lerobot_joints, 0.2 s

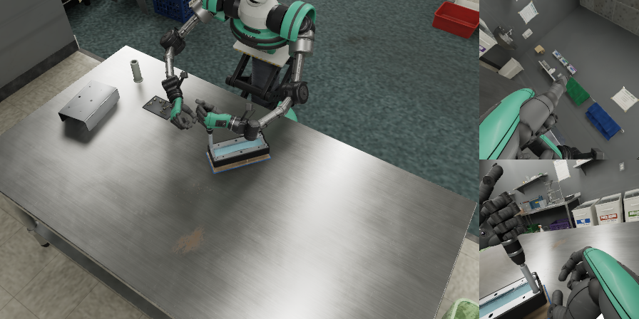R joints 64 27 -55 83 75 -28 39, 650 53 121, 0 85 -52, 97 12 19, 6, tips 18 32 106, 18 63 108, 7 43 74, -10 40 66, -21 39 60. L joints 62 22 -18 61 124 -70 7, 638 94 265, -39 -92 8, -91 38 -17, 0, tips 66 -95 79, 22 -43 75, 5 -42 74, -11 -39 72, -29 -43 73. Torso joints 168. Base. Camera 1542 853 1349, -53 -35 -77, -54 84 -1
{"right_j1.pos": 63.7, "right_j2.pos": 27.3, "right_j3.pos": -54.6, "right_j4.pos": 83.0, "right_j5.pos": 74.9, "right_j6.pos": -27.9, "right_j7.pos": 38.8, "right_grip.pos": 7, "right_thumb_x.pos": 17.6, "right_thumb_y.pos": 31.7, "right_thumb_z.pos": 105.8, "right_index_x.pos": 18.0, "right_index_y.pos": 62.8, "right_index_z.pos": 107.8, "right_middle_x.pos": 6.5, "right_middle_y.pos": 43.4, "right_middle_z.pos": 73.9, "right_ring_x.pos": -10.0, "right_ring_y.pos": 40.4, "right_ring_z.pos": 66.0, "right_little_x.pos": -21.0, "right_little_y.pos": 38.9, "right_little_z.pos": 59.6, "left_j1.pos": 61.5, "left_j2.pos": 21.7, "left_j3.pos": -18.4, "left_j4.pos": 60.7, "left_j5.pos": 124.4, "left_j6.pos": -70.3, "left_j7.pos": 7.1, "left_grip.pos": 0, "left_thumb_x.pos": 66.2, "left_thumb_y.pos": -94.9, "left_thumb_z.pos": 79.3, "left_index_x.pos": 21.6, "left_index_y.pos": -43.1, "left_index_z.pos": 74.7, "left_middle_x.pos": 5.2, "left_middle_y.pos": -41.6, "left_middle_z.pos": 74.0, "left_ring_x.pos": -11.0, "left_ring_y.pos": -38.5, "left_ring_z.pos": 72.0, "left_little_x.pos": -28.6, "left_little_y.pos": -43.2, "left_little_z.pos": 73.5, "t1.pos": 168.4, "forward.pos": 0.0, "left.pos": 0.0, "turn_left.pos": 0.0}

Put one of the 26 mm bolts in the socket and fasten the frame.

{"right_j1.pos": 63.8, "right_j2.pos": 27.2, "right_j3.pos": -54.6, "right_j4.pos": 82.8, "right_j5.pos": 75.0, "right_j6.pos": -27.9, "right_j7.pos": 38.7, "right_grip.pos": 7, "right_thumb_x.pos": 17.7, "right_thumb_y.pos": 32.0, "right_thumb_z.pos": 105.9, "right_index_x.pos": 18.0, "right_index_y.pos": 62.6, "right_index_z.pos": 107.7, "right_middle_x.pos": 6.5, "right_middle_y.pos": 43.5, "right_middle_z.pos": 74.1, "right_ring_x.pos": -10.1, "right_ring_y.pos": 40.5, "right_ring_z.pos": 65.4, "right_little_x.pos": -20.7, "right_little_y.pos": 38.9, "right_little_z.pos": 59.6, "left_j1.pos": 61.2, "left_j2.pos": 21.4, "left_j3.pos": -18.3, "left_j4.pos": 59.9, "left_j5.pos": 124.5, "left_j6.pos": -70.6, "left_j7.pos": 6.6, "left_grip.pos": 0, "left_thumb_x.pos": 63.5, "left_thumb_y.pos": -96.2, "left_thumb_z.pos": 79.2, "left_index_x.pos": 21.6, "left_index_y.pos": -42.9, "left_index_z.pos": 71.7, "left_middle_x.pos": 5.2, "left_middle_y.pos": -41.6, "left_middle_z.pos": 69.0, "left_ring_x.pos": -11.3, "left_ring_y.pos": -39.0, "left_ring_z.pos": 68.4, "left_little_x.pos": -28.7, "left_little_y.pos": -43.1, "left_little_z.pos": 72.0, "t1.pos": 168.1, "forward.pos": 0.0, "left.pos": 0.2, "turn_left.pos": 0.0}
